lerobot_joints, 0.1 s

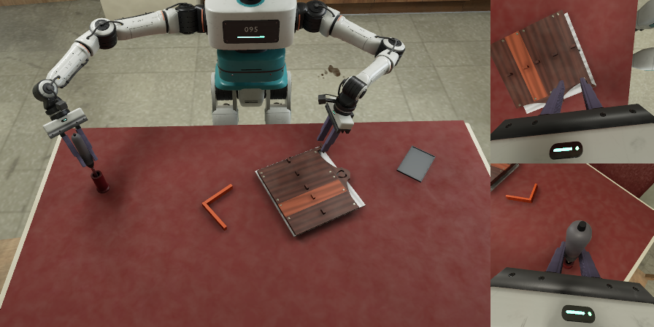R joints 108 68 -121 46 -37 68 108, 577 -557 182, 50 41 -76, 63 -78 0, 31. L joints 74 59 -68 101 -87 88 -39, 472 254 128, 5 -25 -97, -99 -17 0, 40. Torso joints 308. Base. Camera 1415 -14 1235, -61 -1 -79, 1 100 -2
{"right_j1.pos": 107.7, "right_j2.pos": 67.8, "right_j3.pos": -120.5, "right_j4.pos": 46.4, "right_j5.pos": -37.4, "right_j6.pos": 68.2, "right_j7.pos": 108.0, "right_grip.pos": 24, "left_j1.pos": 74.1, "left_j2.pos": 58.9, "left_j3.pos": -68.3, "left_j4.pos": 101.4, "left_j5.pos": -87.0, "left_j6.pos": 87.7, "left_j7.pos": -39.1, "left_grip.pos": 31, "t1.pos": 308.2, "forward.pos": 0.0, "left.pos": 0.0, "turn_left.pos": 0.0}

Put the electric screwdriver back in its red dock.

{"right_j1.pos": 104.5, "right_j2.pos": 68.2, "right_j3.pos": -120.0, "right_j4.pos": 47.1, "right_j5.pos": -36.1, "right_j6.pos": 65.8, "right_j7.pos": 106.4, "right_grip.pos": 0, "left_j1.pos": 74.1, "left_j2.pos": 59.0, "left_j3.pos": -68.3, "left_j4.pos": 101.4, "left_j5.pos": -87.0, "left_j6.pos": 87.7, "left_j7.pos": -39.1, "left_grip.pos": 31, "t1.pos": 308.3, "forward.pos": 0.0, "left.pos": 0.0, "turn_left.pos": 0.0}
